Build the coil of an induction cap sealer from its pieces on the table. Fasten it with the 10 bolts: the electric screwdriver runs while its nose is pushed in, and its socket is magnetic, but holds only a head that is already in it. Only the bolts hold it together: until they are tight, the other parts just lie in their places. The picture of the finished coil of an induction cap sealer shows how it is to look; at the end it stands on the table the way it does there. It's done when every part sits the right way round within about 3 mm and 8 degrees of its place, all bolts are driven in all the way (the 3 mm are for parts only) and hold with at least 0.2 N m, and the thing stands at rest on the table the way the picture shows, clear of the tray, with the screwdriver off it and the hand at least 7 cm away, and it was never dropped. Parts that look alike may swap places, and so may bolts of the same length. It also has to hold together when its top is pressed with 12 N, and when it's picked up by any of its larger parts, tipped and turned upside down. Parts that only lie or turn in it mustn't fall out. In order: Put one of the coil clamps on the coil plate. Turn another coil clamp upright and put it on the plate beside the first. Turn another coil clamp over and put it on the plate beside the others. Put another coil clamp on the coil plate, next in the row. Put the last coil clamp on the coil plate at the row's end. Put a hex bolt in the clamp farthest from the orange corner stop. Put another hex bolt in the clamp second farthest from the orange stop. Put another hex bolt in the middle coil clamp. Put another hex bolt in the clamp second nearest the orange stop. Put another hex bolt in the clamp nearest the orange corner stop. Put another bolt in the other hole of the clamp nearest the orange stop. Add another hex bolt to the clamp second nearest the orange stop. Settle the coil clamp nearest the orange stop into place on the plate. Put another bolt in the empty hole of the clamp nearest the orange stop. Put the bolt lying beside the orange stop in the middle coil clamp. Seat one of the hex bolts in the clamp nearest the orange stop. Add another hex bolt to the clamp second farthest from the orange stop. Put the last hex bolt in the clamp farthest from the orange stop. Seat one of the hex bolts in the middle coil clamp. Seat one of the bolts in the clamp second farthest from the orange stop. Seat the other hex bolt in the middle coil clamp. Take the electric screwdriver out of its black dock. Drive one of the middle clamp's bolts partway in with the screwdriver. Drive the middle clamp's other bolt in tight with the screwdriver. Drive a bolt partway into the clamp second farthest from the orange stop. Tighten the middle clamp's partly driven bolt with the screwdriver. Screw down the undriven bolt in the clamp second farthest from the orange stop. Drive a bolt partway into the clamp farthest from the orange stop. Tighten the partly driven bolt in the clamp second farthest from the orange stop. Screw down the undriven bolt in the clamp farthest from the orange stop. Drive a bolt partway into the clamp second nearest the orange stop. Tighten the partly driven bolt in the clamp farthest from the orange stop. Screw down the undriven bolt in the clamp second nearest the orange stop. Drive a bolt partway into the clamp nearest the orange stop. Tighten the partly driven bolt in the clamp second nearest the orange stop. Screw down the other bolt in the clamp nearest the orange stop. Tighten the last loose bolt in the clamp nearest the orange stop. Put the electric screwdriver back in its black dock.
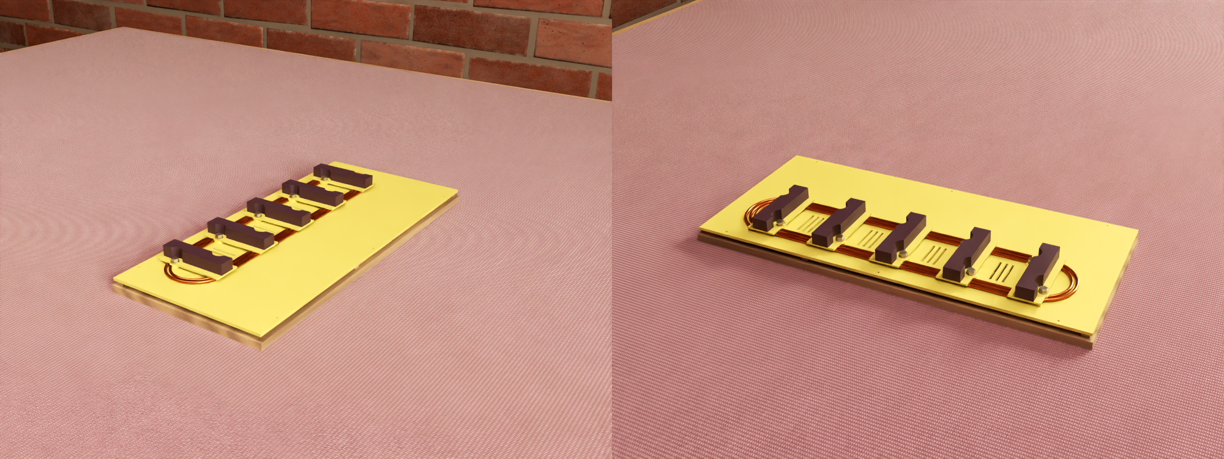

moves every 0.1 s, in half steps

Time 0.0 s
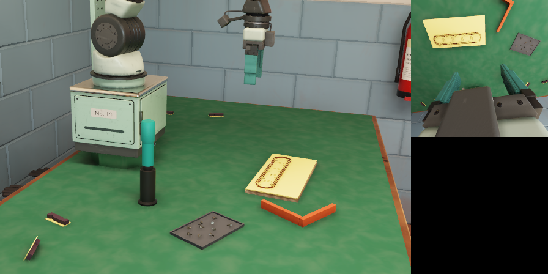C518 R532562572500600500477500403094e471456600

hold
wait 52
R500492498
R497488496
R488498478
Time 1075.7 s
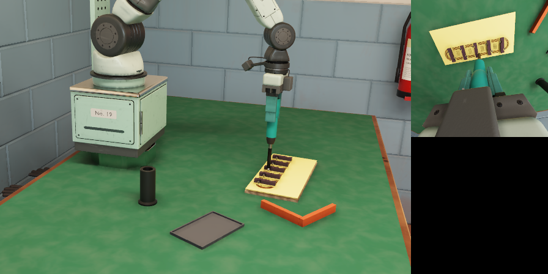C518 R550594595500600499465499407034e497473593

hold
R500500500
R500500500
R500500500
R500500500
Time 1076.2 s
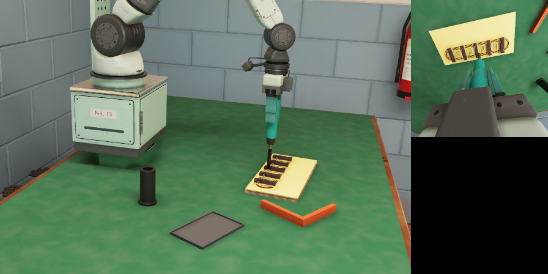C518 R550595595500600499465499407034e497473593

hold
R500500500
hold
hold
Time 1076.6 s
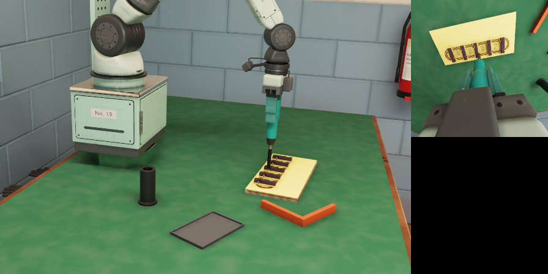C518 R550595595500600499465499406034e498473593

hold
hold
Re504496520
hold
R500502500
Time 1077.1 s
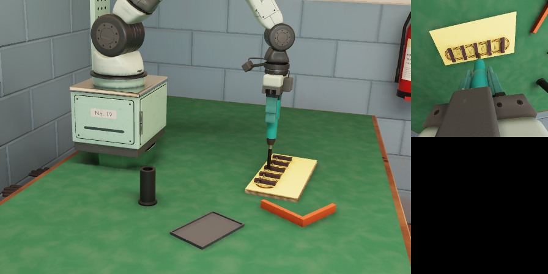C518 R550595595500600499465499406034e498473595

R500504498
R500506498
hold
hold
R498506498
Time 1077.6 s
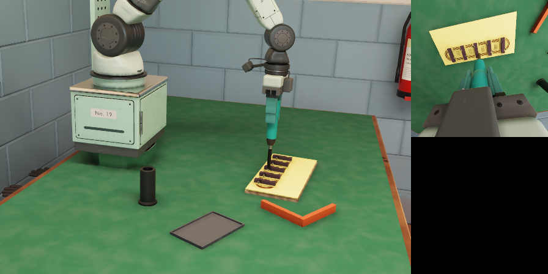C518 R550595595500600499465499406034e498473595

hold
R500506500
R500506500
hold
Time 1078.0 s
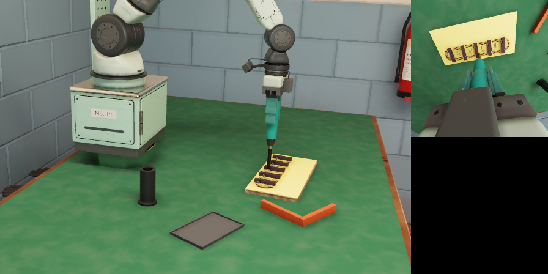C518 R550595595500600499465499406034e498473595

R498508498
hold
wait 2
R500506498
hold
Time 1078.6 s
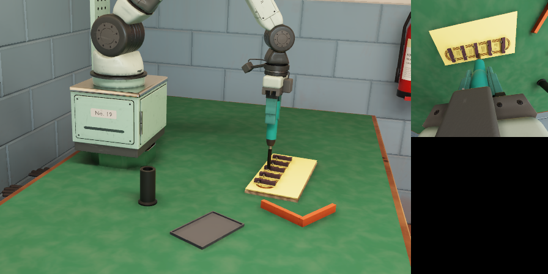C518 R550596595500600499465499406034e498473595

R500504498
R498498498
R498496498
hold
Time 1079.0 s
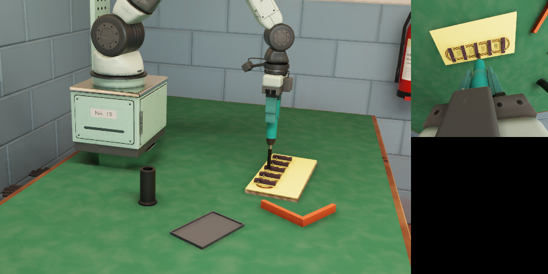C518 R550595595500600499465499406034e498473595

R500502498
hold
hold
Re507498529
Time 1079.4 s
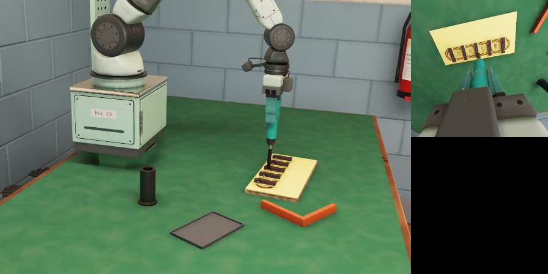C518 R550595595500600500465500407034e498473595

hold
R500500500
R500500500
hold
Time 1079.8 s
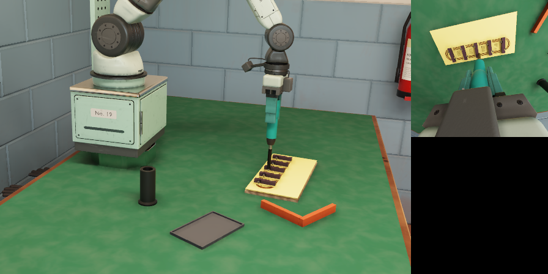C518 R550595596500600499465499406034e498473598

R500500502
hold
hold
hold
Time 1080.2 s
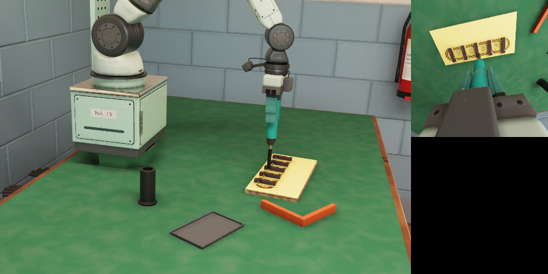C518 R550595596500600499465499406034e499473599

hold
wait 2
R500498500
R498496500
R500492500
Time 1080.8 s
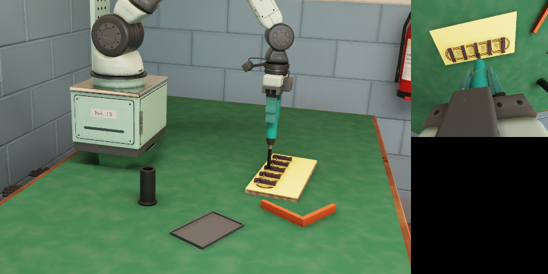C518 R550595596500600499465499407034e498473599

R500492500
R500494500
R500494500
hold
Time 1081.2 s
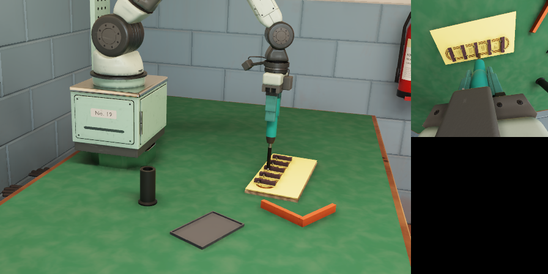C518 R549594596500600499465499406034e498472599

R500494500
R500494500
hold
hold
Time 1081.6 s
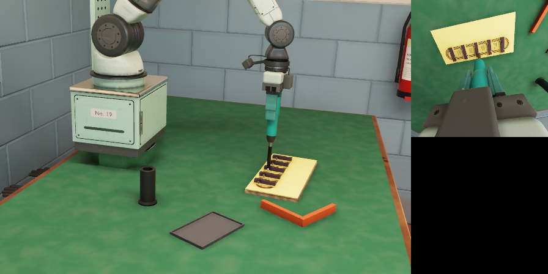C518 R550593596500600499465499406034e497472599

R500498500
hold
hold
Re503498516
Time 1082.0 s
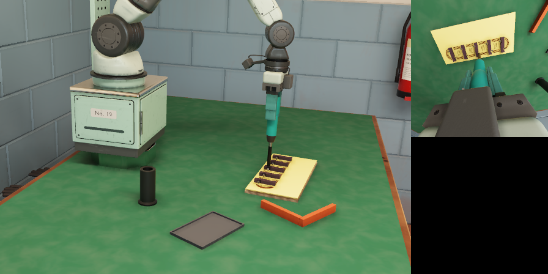C518 R550593596500600499465499406034e497472599

hold
R504498497
R509498492
R513498492
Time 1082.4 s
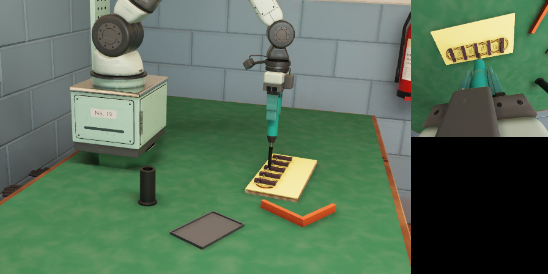C518 R550593595500600499465499407034e498472600

R513498492
R509498494
R504498497
hold
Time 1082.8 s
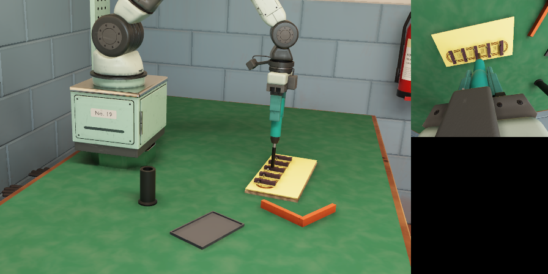C518 R552593594499600499465499406034e499473600

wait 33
R498498500
R494498503
R489498506
R487498506
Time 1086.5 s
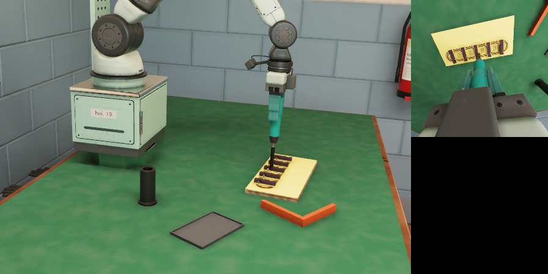C518 R551593594500600499465499407034e498472600

R489498506
R494502503
R498504502
R498506500
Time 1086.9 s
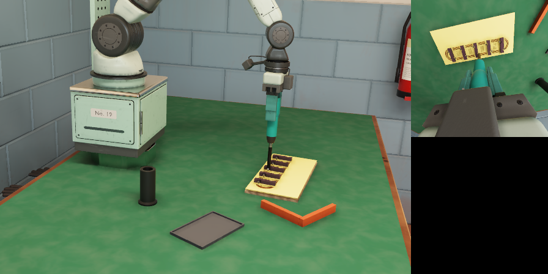C518 R550593595500600499464499407034e498472600

hold
R500500500
hold
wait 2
Re502500510
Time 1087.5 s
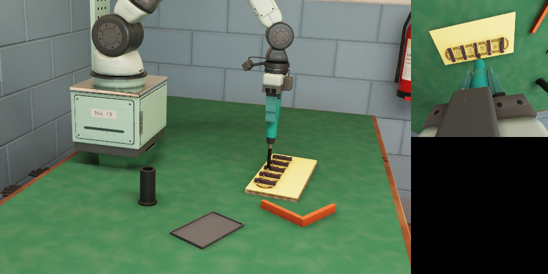C518 R550594595500600499465499407034e498472600

hold
hold
hold
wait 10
R500500500
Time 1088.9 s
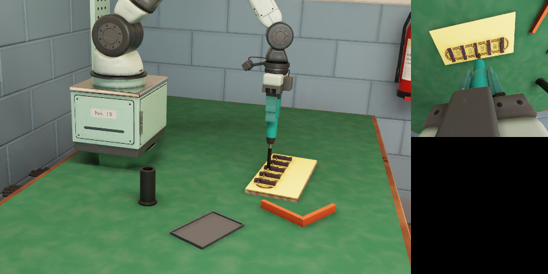C518 R550594595500600499465499407034e499472602

R500502500
hold
R500500500
hold
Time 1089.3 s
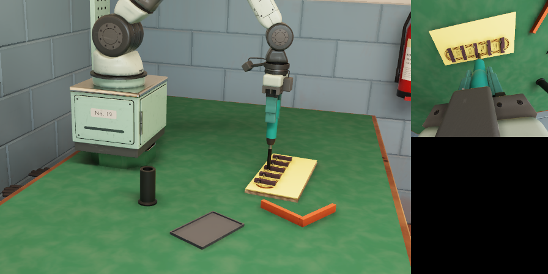C518 R550595595500600499465499406034e499472602

hold
hold
hold
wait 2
R500500500
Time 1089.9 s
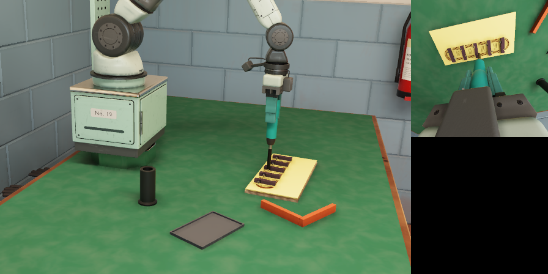C518 R550595595500600499465499407034e499472602

hold
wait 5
R500500498
hold
hold
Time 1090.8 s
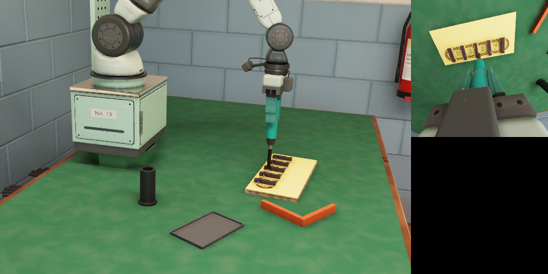C518 R550595595500600499465499406034e499472601

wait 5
R500500498
hold
R501500496
hold
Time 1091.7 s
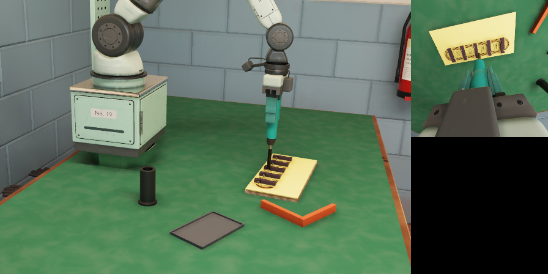C518 R550595595500600499465499406034e499472601

hold
R500500502
hold
hold
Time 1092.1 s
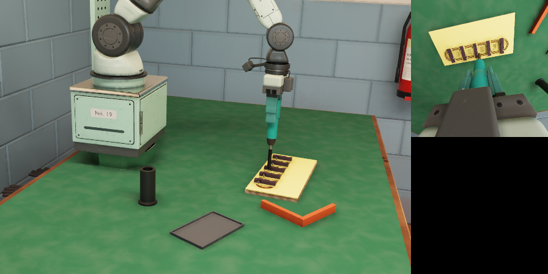C518 R550595595500600498465498407034e499472601

hold
R500500498
hold
hold
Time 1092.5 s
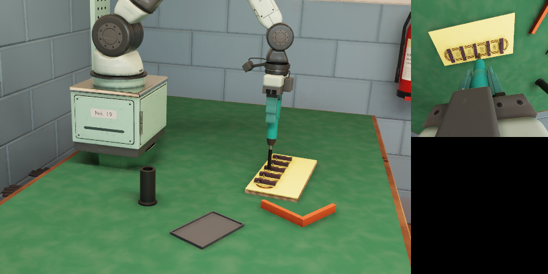C518 R550595594500600499465499406034e499472601

hold
hold
hold
hold
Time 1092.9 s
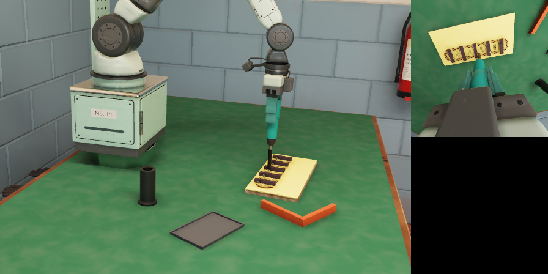C518 R550595594500600499465499407034e499472601

hold
hold
R500498498
hold
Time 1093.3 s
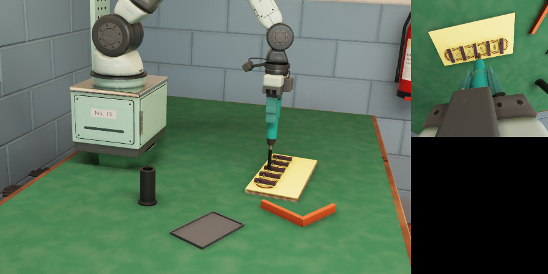C518 R550595594500600499465499406034e499472601

hold
hold
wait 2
Re501500506
hold
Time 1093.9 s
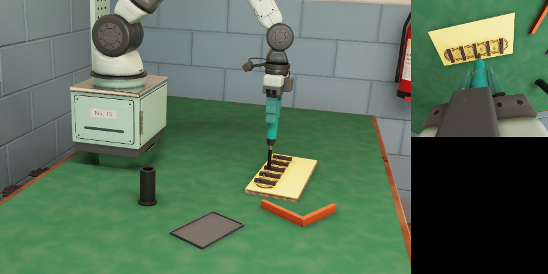C518 R550595594500600499465499406034e499472601

R500496500
R500494500
R500494500
R500494500
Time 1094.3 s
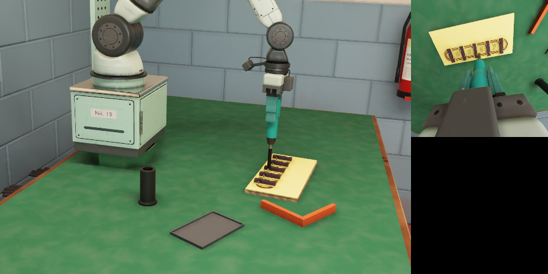C518 R550594594500600499465499407034e499472602

R500494500
R500494500
hold
R500496500
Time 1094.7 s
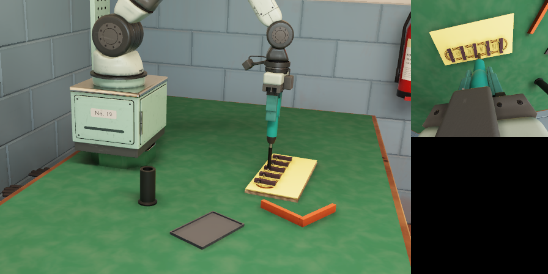C518 R550593594500600499465499407034e498472602

hold
hold
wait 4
R504498499
R510498500
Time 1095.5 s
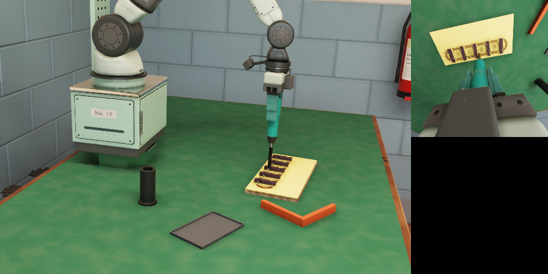C518 R550593594500600499465499407034e498472602

R512498500
R512498498
R508498499
hold
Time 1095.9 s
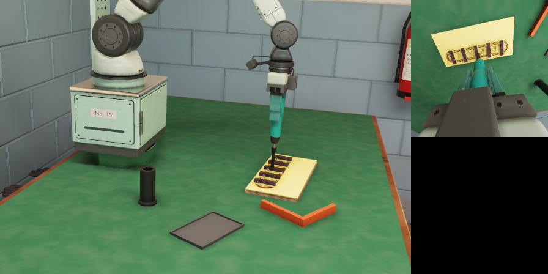C518 R552593594499600499465499407034e499473602

hold
hold
Re501500508
hold
hold
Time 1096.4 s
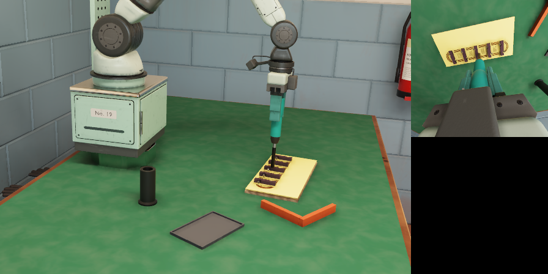C518 R552593594499600499465499406034e500473603

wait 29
R498498500
R493498503
R489498506
R487498508
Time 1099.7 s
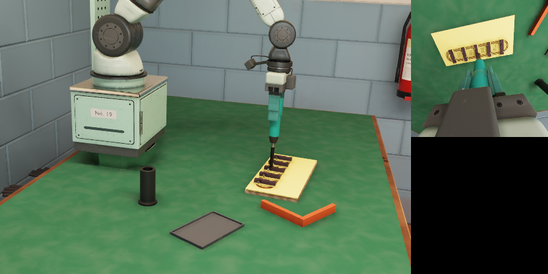C518 R551593595500600499465499406034e499472603

R489498506
hold
hold
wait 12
R500500500502500500500
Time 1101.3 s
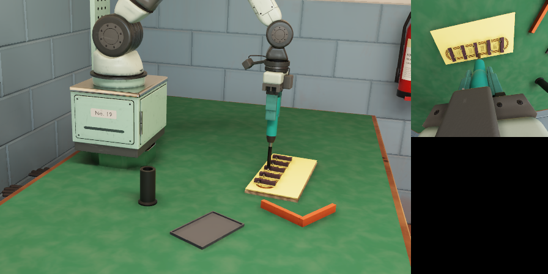C518 R550593595500600499465499407034e498471604

R500502498
R500502498
R500504500
hold
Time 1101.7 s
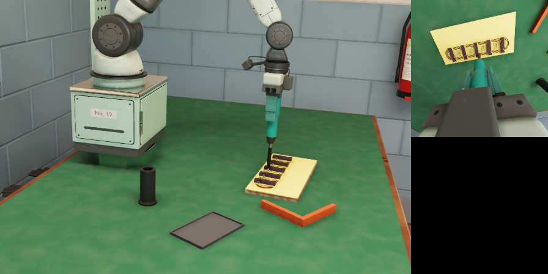C518 R550594595500600500465499407034e499472603

hold
hold
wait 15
R500498502
R500498502498500500500
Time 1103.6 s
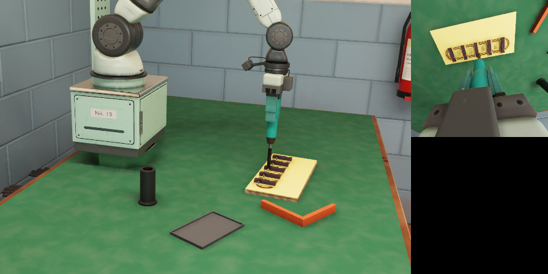C518 R550594595500600499465499406034e499472603

hold
hold
hold
hold
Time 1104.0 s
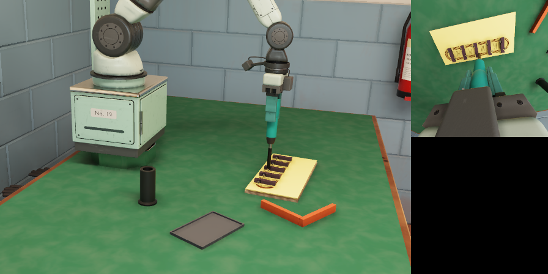C518 R550594595500600499465499407034e499472604

hold
hold
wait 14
R500498502
R500498502498500500500
